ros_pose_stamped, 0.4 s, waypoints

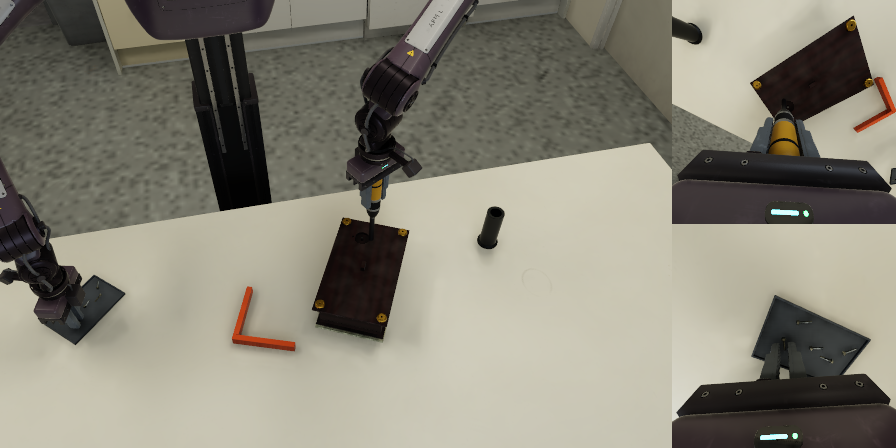R 418 -385 20, 0 0 -100, -97 25 0, 11. L 389 267 219, 0 0 -100, 46 -89 0, 30. Base. Camera 1161 30 1100, -63 13 -77, 21 98 -1
right_pose: {position: {x: 0.4183, y: -0.3846, z: 0.0197}, orientation: {x: -0.613, y: 0.790, z: 0.000, w: 0.002}}
right_gripper: {position: 0.0108}
left_pose: {position: {x: 0.3892, y: 0.2672, z: 0.2186}, orientation: {x: -0.971, y: -0.237, z: 0.001, w: 0.000}}
left_gripper: {position: 0.0301}
base: {forward: 0.0000, left: 0.0000, turn_left: 0.000}

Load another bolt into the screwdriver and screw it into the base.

right_pose: {position: {x: 0.4197, y: -0.3845, z: 0.0132}, orientation: {x: -0.618, y: 0.786, z: 0.004, w: 0.002}}
left_pose: {position: {x: 0.3884, y: 0.2671, z: 0.2131}, orientation: {x: -0.972, y: -0.237, z: 0.000, w: -0.001}}
left_gripper: {position: 0.0000}
base: {forward: -0.0001, left: 0.0000, turn_left: 0.000}
